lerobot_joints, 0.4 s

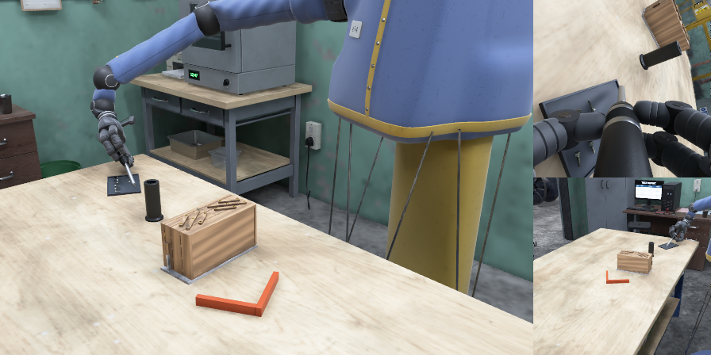R joints 72 65 -98 77 -48 61 47, 725 -433 68, -6 90 -43, 46 40 79, 16, tips 0 -24 158, 15 18 159, -15 12 159. Torso joints 702. Base. Camera 939 1100 593, -39 -85 -37, -91 41 0
{"j1.pos": 72.2, "j2.pos": 64.8, "j3.pos": -97.7, "j4.pos": 77.2, "j5.pos": -48.4, "j6.pos": 60.9, "j7.pos": 47.3, "grip.pos": 11, "thumb_x.pos": 0.0, "thumb_y.pos": -23.7, "thumb_z.pos": 158.3, "index_x.pos": 15.2, "index_y.pos": 18.4, "index_z.pos": 159.5, "middle_x.pos": -15.2, "middle_y.pos": 12.0, "middle_z.pos": 159.5, "t1.pos": 702.0, "forward.pos": 0.0, "left.pos": 0.0, "turn_left.pos": 0.0}

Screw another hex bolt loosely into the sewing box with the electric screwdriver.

{"j1.pos": 74.5, "j2.pos": 66.2, "j3.pos": -97.1, "j4.pos": 80.2, "j5.pos": -50.6, "j6.pos": 58.1, "j7.pos": 48.6, "grip.pos": 1, "thumb_x.pos": 0.0, "thumb_y.pos": -10.9, "thumb_z.pos": 150.7, "index_x.pos": 15.2, "index_y.pos": 7.1, "index_z.pos": 155.1, "middle_x.pos": -15.2, "middle_y.pos": 5.0, "middle_z.pos": 156.2, "t1.pos": 702.2, "forward.pos": 0.0, "left.pos": 0.0, "turn_left.pos": 0.0}
